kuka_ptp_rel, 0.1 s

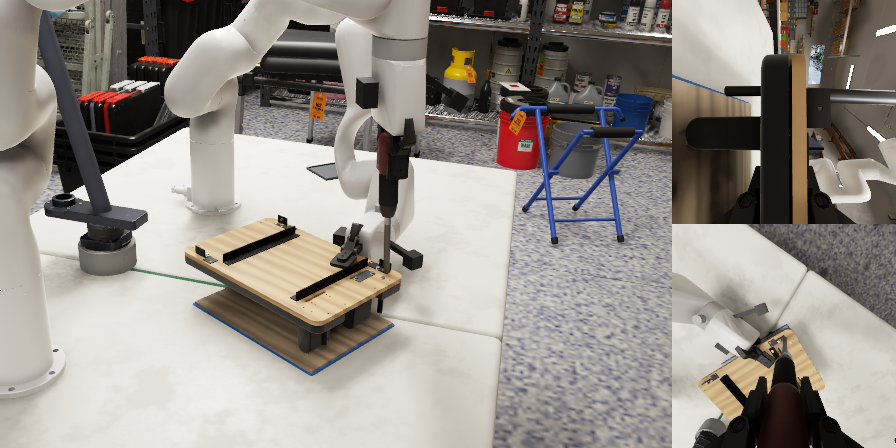R joints 20 10 13 95 -2 72 2, 514 -40 287, 2 3 -100, 52 -85 -2, 34. L joints 8 40 7 121 94 83 -72, 447 -21 83, -14 -99 -2, -1 -1 100, 24. Camera 670 -1010 610, -22 89 -40, 96 26 5

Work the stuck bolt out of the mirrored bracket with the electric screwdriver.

R: GRIP(0.0)
L: GRIP(0.3)
